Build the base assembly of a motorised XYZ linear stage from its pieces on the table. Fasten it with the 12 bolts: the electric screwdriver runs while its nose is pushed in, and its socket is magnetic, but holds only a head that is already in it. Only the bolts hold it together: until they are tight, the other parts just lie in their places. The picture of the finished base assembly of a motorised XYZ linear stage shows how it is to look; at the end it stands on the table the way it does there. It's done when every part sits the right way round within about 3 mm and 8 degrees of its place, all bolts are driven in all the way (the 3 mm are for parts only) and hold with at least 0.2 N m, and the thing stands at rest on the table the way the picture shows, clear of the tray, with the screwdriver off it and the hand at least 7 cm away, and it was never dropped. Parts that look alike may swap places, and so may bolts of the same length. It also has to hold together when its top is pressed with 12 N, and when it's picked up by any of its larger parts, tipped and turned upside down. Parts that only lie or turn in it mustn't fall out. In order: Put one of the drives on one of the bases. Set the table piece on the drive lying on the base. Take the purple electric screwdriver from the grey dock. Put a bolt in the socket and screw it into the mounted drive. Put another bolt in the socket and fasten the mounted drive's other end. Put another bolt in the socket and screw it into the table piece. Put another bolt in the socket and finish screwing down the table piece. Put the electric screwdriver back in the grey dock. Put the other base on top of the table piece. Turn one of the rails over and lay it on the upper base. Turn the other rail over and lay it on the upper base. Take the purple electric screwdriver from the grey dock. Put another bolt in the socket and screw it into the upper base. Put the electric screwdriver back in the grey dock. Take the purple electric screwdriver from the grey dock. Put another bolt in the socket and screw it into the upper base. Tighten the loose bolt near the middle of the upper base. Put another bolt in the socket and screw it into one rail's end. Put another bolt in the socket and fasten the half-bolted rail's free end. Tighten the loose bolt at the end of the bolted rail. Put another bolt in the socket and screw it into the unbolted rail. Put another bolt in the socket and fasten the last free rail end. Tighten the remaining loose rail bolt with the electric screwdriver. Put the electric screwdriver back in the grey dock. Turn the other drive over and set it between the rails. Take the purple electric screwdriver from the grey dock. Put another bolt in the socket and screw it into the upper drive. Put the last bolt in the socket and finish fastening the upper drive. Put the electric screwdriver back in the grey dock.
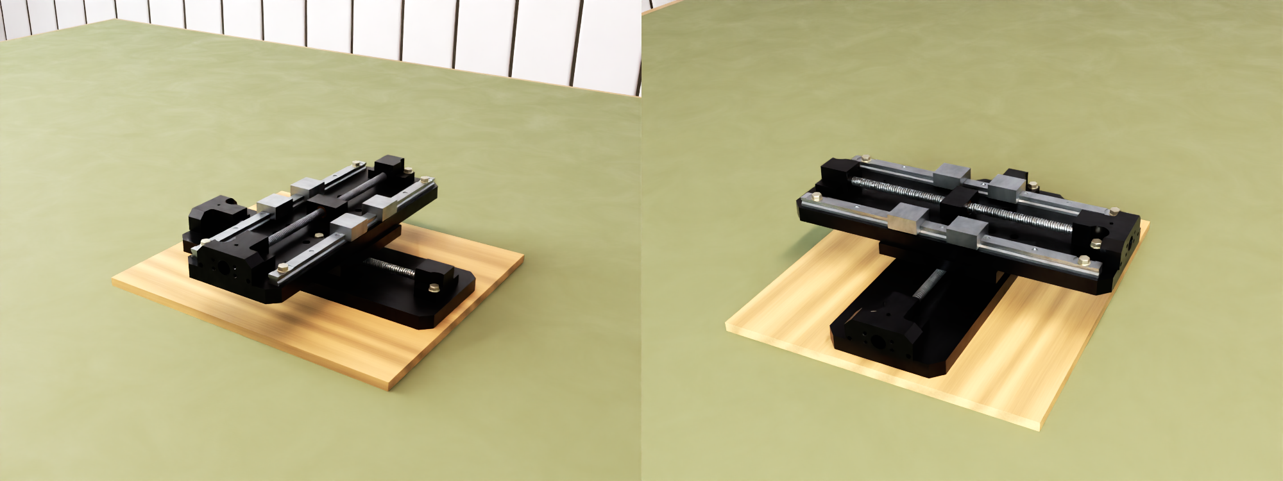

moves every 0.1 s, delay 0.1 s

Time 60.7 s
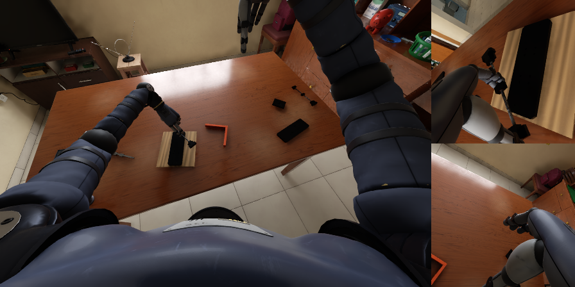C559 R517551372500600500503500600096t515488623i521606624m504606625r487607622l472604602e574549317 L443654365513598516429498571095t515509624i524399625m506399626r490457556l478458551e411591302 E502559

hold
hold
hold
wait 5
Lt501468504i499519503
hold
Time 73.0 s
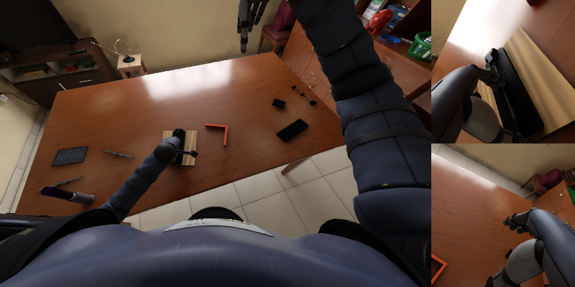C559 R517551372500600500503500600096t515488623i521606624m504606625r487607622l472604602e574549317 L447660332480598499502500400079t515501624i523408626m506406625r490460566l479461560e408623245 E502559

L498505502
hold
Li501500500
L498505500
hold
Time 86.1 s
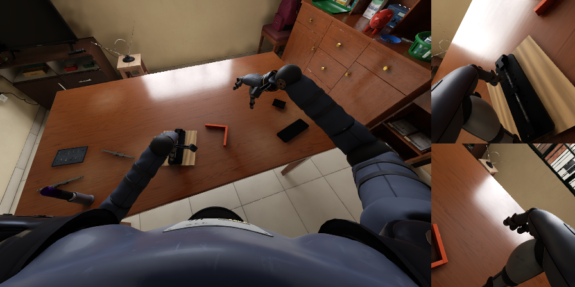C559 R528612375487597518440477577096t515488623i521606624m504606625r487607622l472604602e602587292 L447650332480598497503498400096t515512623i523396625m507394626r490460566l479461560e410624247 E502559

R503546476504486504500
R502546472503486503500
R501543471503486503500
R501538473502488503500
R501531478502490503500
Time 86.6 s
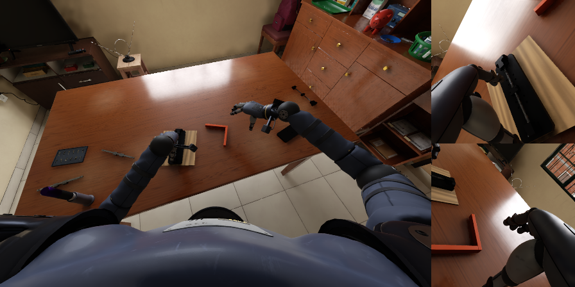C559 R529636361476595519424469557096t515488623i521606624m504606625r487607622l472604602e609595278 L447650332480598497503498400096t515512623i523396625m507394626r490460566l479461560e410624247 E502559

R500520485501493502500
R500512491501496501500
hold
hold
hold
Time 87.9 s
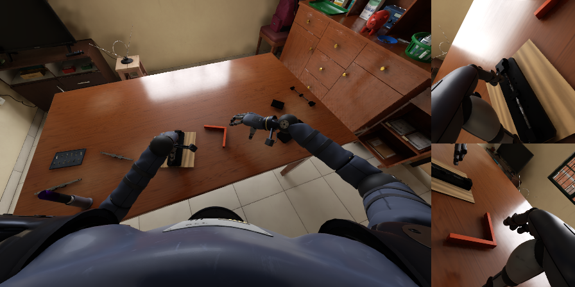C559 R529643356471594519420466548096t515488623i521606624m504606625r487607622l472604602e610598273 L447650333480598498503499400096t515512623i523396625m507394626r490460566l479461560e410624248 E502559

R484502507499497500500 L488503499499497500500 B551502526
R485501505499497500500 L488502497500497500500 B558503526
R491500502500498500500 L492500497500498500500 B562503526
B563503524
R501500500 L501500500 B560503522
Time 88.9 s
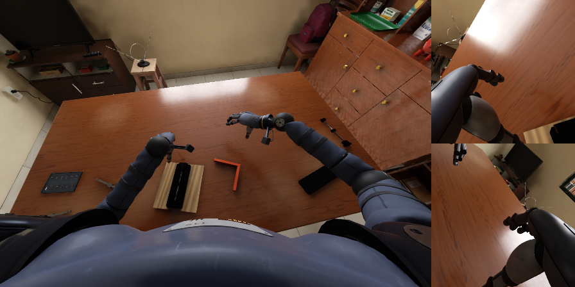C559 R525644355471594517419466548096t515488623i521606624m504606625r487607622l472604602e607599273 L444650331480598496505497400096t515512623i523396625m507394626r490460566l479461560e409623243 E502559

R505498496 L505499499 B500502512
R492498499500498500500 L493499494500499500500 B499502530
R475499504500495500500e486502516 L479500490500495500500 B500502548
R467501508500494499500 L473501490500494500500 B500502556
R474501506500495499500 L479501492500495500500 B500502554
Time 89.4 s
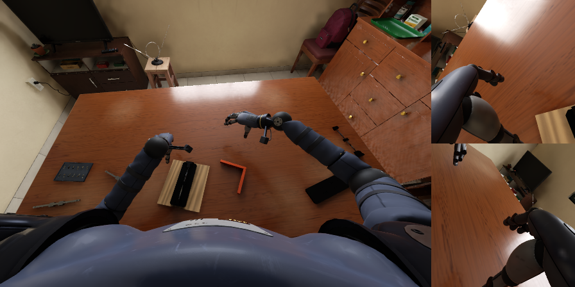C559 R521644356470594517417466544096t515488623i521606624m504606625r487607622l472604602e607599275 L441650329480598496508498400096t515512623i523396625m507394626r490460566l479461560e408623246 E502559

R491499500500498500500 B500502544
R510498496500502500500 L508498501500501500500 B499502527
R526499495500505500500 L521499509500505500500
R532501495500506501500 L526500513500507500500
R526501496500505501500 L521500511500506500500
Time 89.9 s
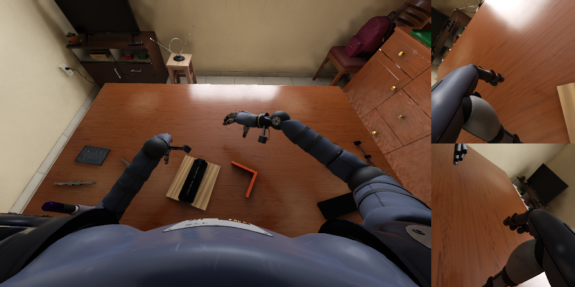C559 R523643356471594517418467546096t515488623i521606624m504606625r487607622l472604602e605599278 L442650330480598496507498400096t515512623i523396625m507394626r490460566l479461560e407623243 E502559

R514500497500503500500 L512500506
R505500498 L505500502500501500500
R501499499500501500500
hold
hold
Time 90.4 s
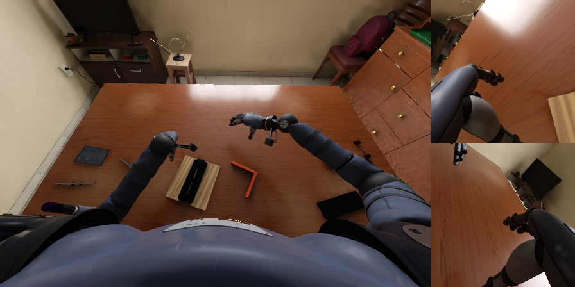C559 R529643355471594518420466549096t515488623i521606624m504606625r487607622l472604602e610598273 L447650333480598497503498400096t515512623i523396625m507394626r490460566l479461560e411624248 E502559

hold
hold
B500500500
hold
hold
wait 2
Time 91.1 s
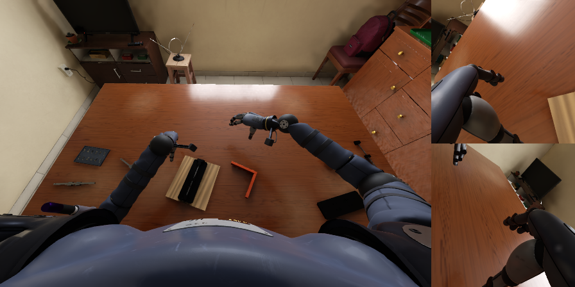C559 R528644355471594518420466549096t515488623i521606624m504606625r487607622l472604602e610597273 L447650333480598497503498400096t515512623i523396625m507394626r490460566l479461560e411624247 E502559

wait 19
E490498
E465492
E432485
E401478
E382474
E381474
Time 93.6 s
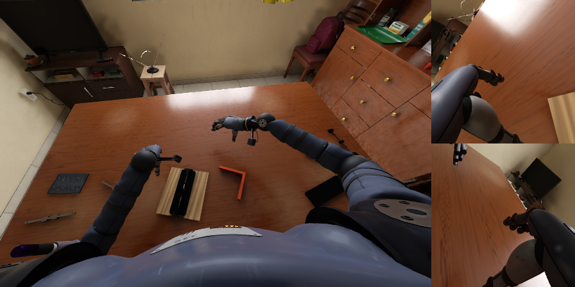C556 R500644358468594511411466530096t515488623i521606624m504606625r487607622l472604602e598598297 L426651318481598493525498403096t515512623i523396625m507394626r490460566l479461560e410625226 E489556

E398478
E431485
hold
hold
hold
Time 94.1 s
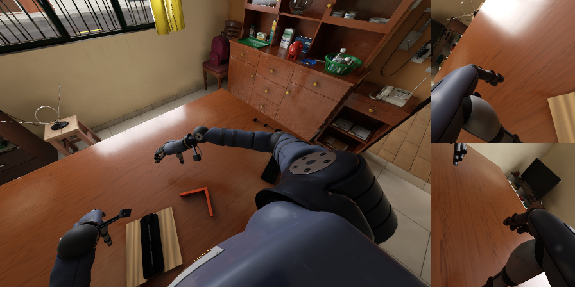C550 R441646342466594495407466485096t515488623i521606624m504606625r487607622l472604602e556600334 L394653272487598485567498426096t515512623i523396625m507394626r490460566l479461560e423627184 E461550

hold
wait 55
Ri501500500m501500500r500484501l500495502
Ri502500500r500456492l502471507
Ri502500500m502500500r502438465l506442491
Rr503453448l507442463
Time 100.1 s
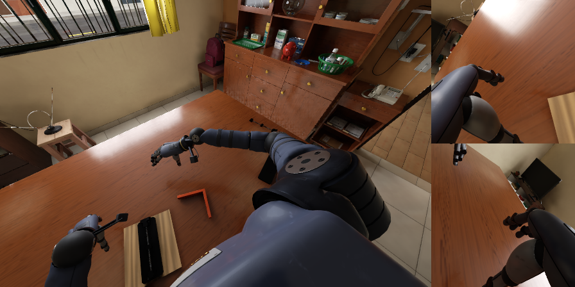C550 R439646341466594494407466483096t515488623i522605624m505606625r487587622l472595606e554600335 L394653270487598484569498427096t515512623i523396625m507394626r490460566l479461560e424627182 E460550

Rr502479458l505468455
Rl501493470
Rl500500490
Rr500500498l501500498
Rr500500498l501500498
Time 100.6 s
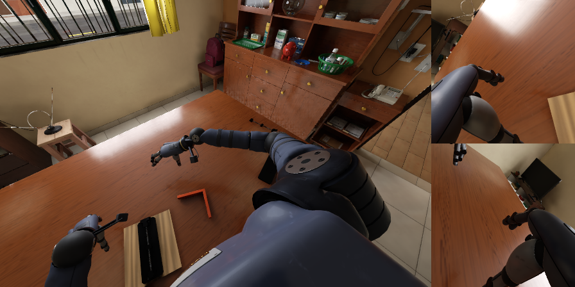C550 R439646341466594494407466483096t515488623i523606624m506606625r490539570l479538564e554600335 L394653270487598484569498427096t515512623i523396625m507394626r490460566l479461560e424627182 E460550

Rt500501500i501499500m500499500r500500498
R511500505500501499500r500500498l500500498
R529502514499503497500i500498501r500501498l500500498
R541502521498504496500t500502501m500498500
R545501523498503496500t500503501i500498501m500499500
R545501523499503495500i500498501m500497500l500500499
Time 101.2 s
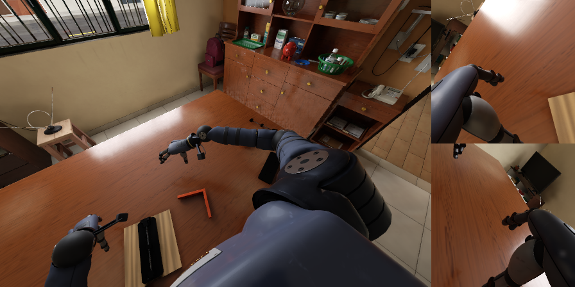C550 R450647347470595494406469487096t515489623i524604625m506605625r490540566l479539560e562597335 L394653270487598484569498427096t515512623i523396625m507394626r490460566l479461560e424627182 E460550

R544502523499504495500t500503501i500499500m500499500
R543502523498504495500t500504501m500499500
R544501523498503495500t500509502i500498501m500497501r500500498l500501498
R545500523498503496500t500512502i500496502m500494501r500500497l501500497
R545499522498504496500t500512502i500494502m500494501r500500497l501501497
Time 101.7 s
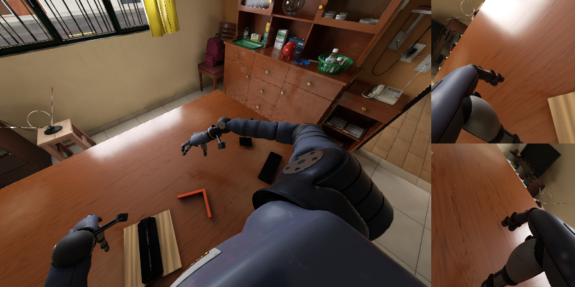C550 R474648359478597494403477494092t515496625i524602625m506602625r490540566l478539559e577588333 L394653270487598484569498427096t515512623i523396625m507394626r490460566l479461560e424627182 E460550

R546499521498504495500i500496501m500496500r500500497l501501497e521477497
R546499521499503495500t500503500r500500497
R546500521498503495500t500487497i500504498m500504499r500500502l500500502
R546501522498504496500i500506498m500504499r500501504l500500502
R545502523498504496500t500489498i500507498
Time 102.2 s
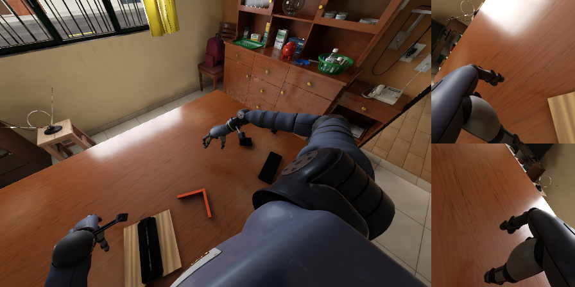C550 R499647371485599492401485501077t515504626i523595627m506597626r490540562l479540556e588577331 L394653270487598484569498427096t515512623i523396625m507394626r490460566l479461560e423627182 E460550

R545503523498504495500i500505498r500500502l500500502
R544505523498503495500
R543507523498503495500
R542509522498504496500l500499501
R543510521498504496500
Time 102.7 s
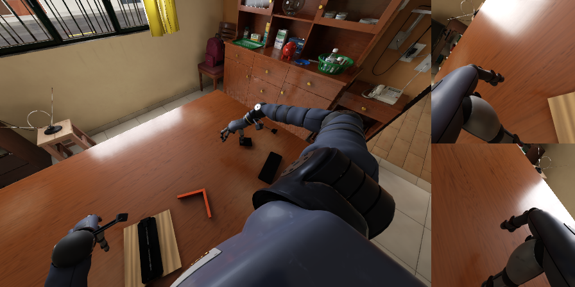C550 R523650383492599489401493508090t515493624i523596627m506600625r490541566l478540559e591573330 L394653270487598484569498427096t515512623i523396625m507394626r490460566l479461560e423627182 E460550

R540510520498503496500e494504503
R535509518498503496500
R526508514498502497500
R517506508499501498500
R509502504500501498500
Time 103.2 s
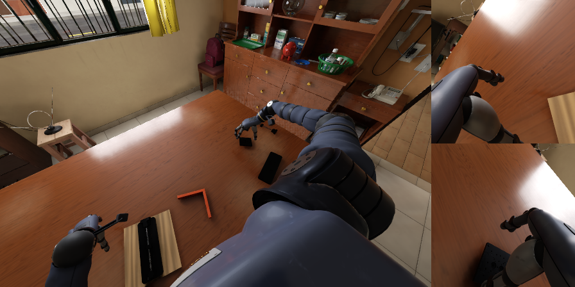C550 R543655393497599485401499514090t515493624i523596627m506600625r490540566l478539560e588577331 L394653270487598484569498427096t515512623i523396625m507394626r490460566l479461560e423627182 E460550

hold
R501500500
hold
hold
hold
hold
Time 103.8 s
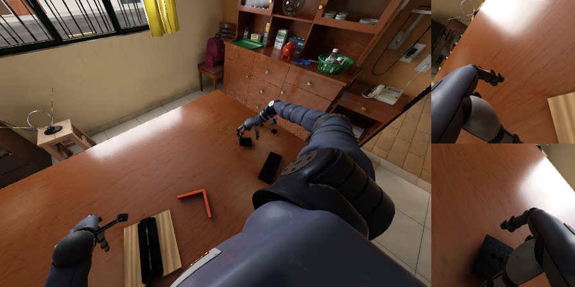C550 R545656394499599485401501515090t515493624i523596627m506600625r490540566l478539560e588577331 L394653270487598484569498427096t515512623i523396625m507394626r490460566l479461560e424627182 E460550

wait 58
R500503501500499500500
R499514502500496500500
R498523502500495501500
R497523501500495501500
R498518500
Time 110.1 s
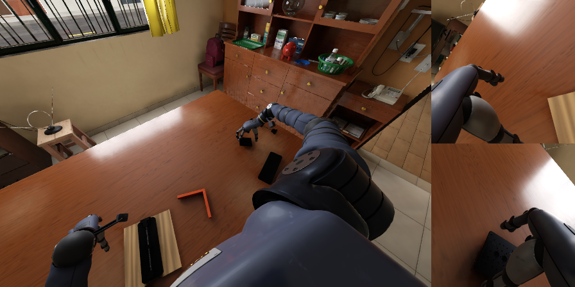C550 R545662395498599485400500510090t515493624i523596627m506600625r490540566l478539560e583582333 L394653270487598484569498427096t515512623i523396625m507394626r490460566l479461560e424627182 E460550

R499513499
R500509499
R500508500
R500508500
hold
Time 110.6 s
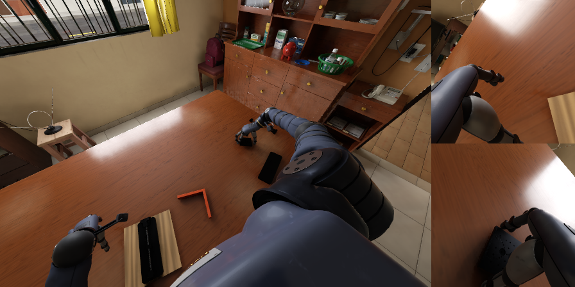C550 R544668394499599485400500508090t515493624i523596627m506600625r490540566l478539560e577587334 L394653270487598484569498427096t515512623i523396625m507394626r490460566l479461560e423627182 E460550

hold
hold
hold
hold
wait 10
Rt500505500i501501498m500495500
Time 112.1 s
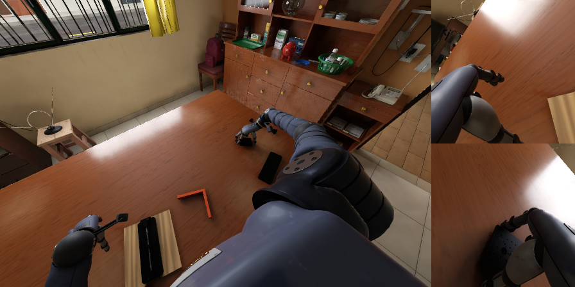C550 R544669394499599485400500508090t515493624i523596627m506600625r490540566l478539560e577588334 L394653270487598484569498427096t515512623i523396625m507394626r490460566l479461560e424627182 E460550

Ri501496498
Rt500505500m500495500
Rt500505500i500498499m500495500
Rt500502500m500499500
Rt500510501i500495501m500495500r500500499l501500499
Rt500518500i499490501m500491500r500500497l501500497
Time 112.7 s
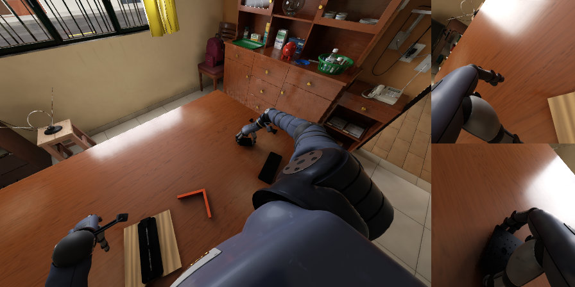C550 R544669394499599485400500508078t515501624i524593625m506593625r490540566l478539560e577588334 L394653270487598484569498427096t515512623i523396625m507394626r490460566l479461560e424627182 E460550

Rt501520500i499488501m500489500
Rt501525498i499486500m500488499r500500497l501500497
Rr500500497l501501497
Rt501526498i499486500m500487499
Rt501525498r500500497l500500498
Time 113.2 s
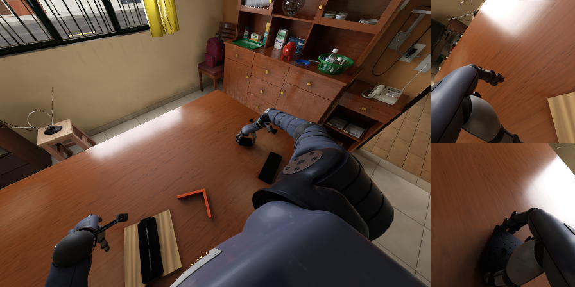C550 R544669394499599485400500508070t515505625i524590626m506591625r490540562l479539556e577588334 L394653270487598484569498427096t515512623i523396625m507394626r490460566l479461560e424627182 E460550

Rl500500498
Rr500501497l500500498
Rl500501498
hold
Rr499501498l500501499
Rl500501499
Rr500501499
Rr500502499
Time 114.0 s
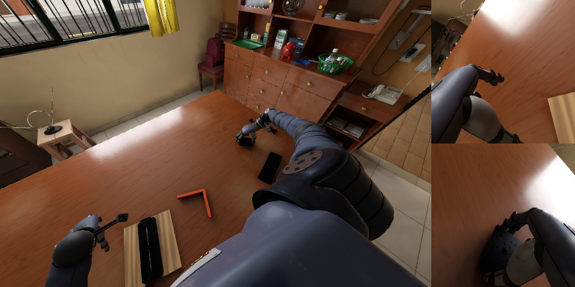C550 R544669394499599485400500508070t515505625i524590626m506591625r490542557l479541552e577588334 L394653270487598484569498427096t515512623i523396625m507394626r490460566l479461560e424627182 E460550

hold
R500497500
R500492500
R500486500
R500481500
R501481500
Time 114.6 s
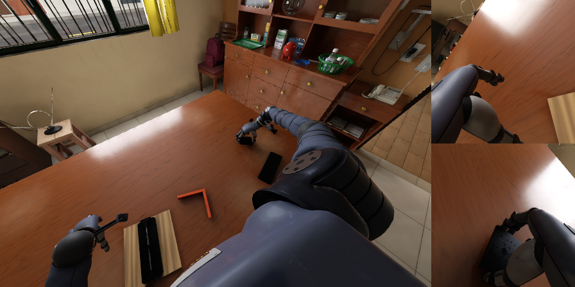C550 R544665394499599485400500508070t515505625i524590626m506590626r490543556l478541551e579586333 L394653270487598484569498427096t515512623i523396625m507394626r490460566l479461560e424627182 E460550

R500487500
R500493500
hold
R500499500
hold
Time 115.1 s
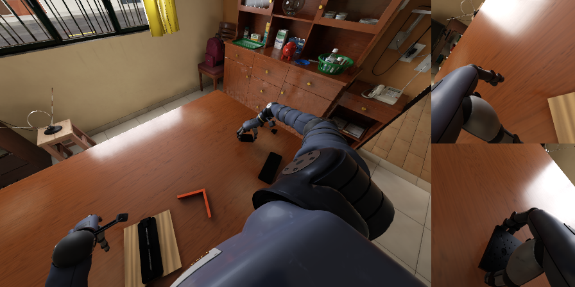C550 R544660394499599485400500508070t515505625i524590626m506590626r490543556l478541551e582583333 L394653270487598484569498427096t515512623i523396625m507394626r490460566l479461560e424627182 E460550

hold
hold
hold
hold
Rm500487498
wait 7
Ri500486500
hold
hold
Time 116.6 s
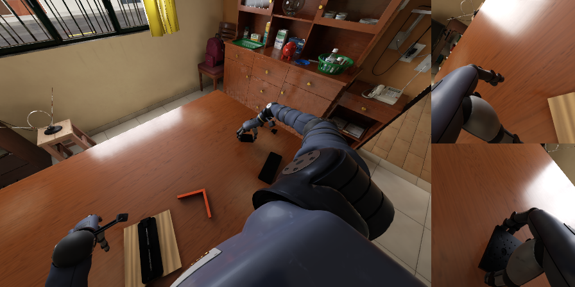C550 R544660394499599485400500508070t515505625i524590626m506590625r490543556l478541551e582583333 L394653270487598484569498427096t515512623i523396625m507394626r490460566l479461560e424627182 E460550

hold
Rt502526498
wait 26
Ri498486500
B499500501
R496499501500499500500 L499500498 B490500508
R488499502500498500500 L497500492500498500500 B474500520
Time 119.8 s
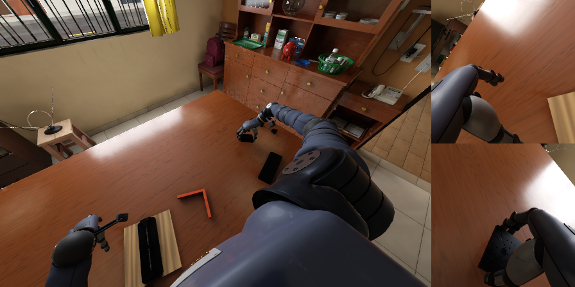C550 R544661394499599485400500508070t516505625i524590626m506590625r490543556l478541551e582583333 L394653270487598484569498427096t515512623i523396625m507394626r490460566l479461560e423627182 E460550

R478498502501496500500 L495499482500496500500 B459499533
R473496500501495500500 L494497476501495500500 B450498540
R474496500501496500500i500486500 L494498479501496500500 B447498542
R485499502 L495500490 B450498538
R500501502 L499501501 B460499530
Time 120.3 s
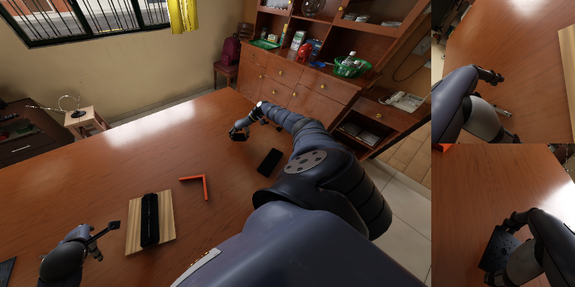C550 R533660397500599485400500502070t516505625i524590626m506590625r490543556l478541551e575586338 L390653263488598484573498432096t515512623i523396625m507394626r490460566l479461560e422626181 E460550

R513502501500501500500e508494499 L503500511499501501500 B476499518
R524501499500504500500 L506500519499504500500
R526502499499505500500 L506502521499505500500
R521502498499504500500 L505502517500504500500
R513500497 L505500508
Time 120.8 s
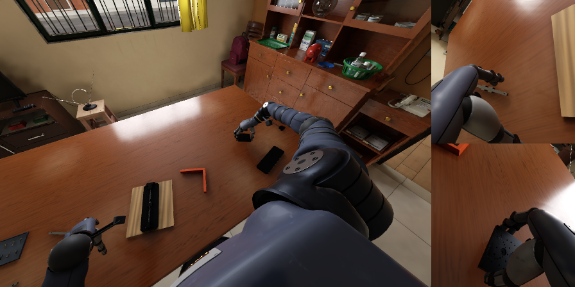C550 R541660395500599485400500506070t516505625i524590626m506590625r490543556l478541551e580583334 L392653268487598484570498429096t515512623i523396625m507394626r490460566l479461560e424627181 E460550

R506497497 L503498501
hold
R500500500 L499501501
hold
hold
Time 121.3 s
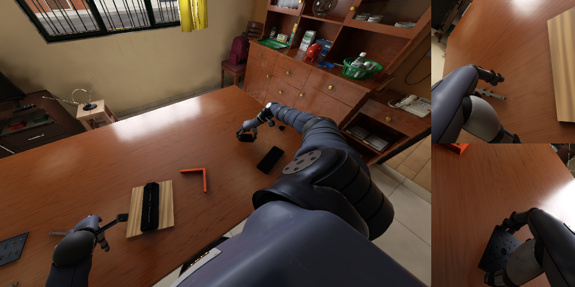C550 R544660395499599485400500508070t516505625i524590626m506590625r490543556l478541551e582582333 L394653270487598484569498428096t515512623i523396625m507394626r490460566l479461560e424627182 E460550

R501499499
R500499499
hold
hold
hold
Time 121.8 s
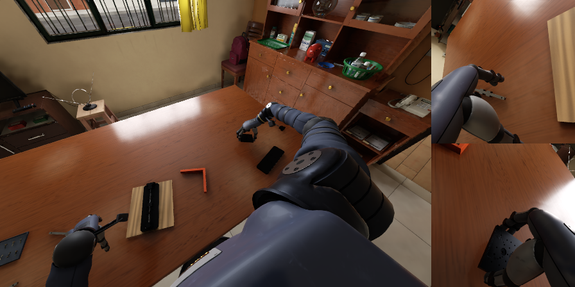C550 R544660394499599485400500508070t516505625i524590626m506590625r490543556l478541551e582582333 L394653270487598485569498428096t515512623i523396625m507394626r490460566l479461560e424627182 E460550

hold
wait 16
E507500
E528500
E560500
E594500
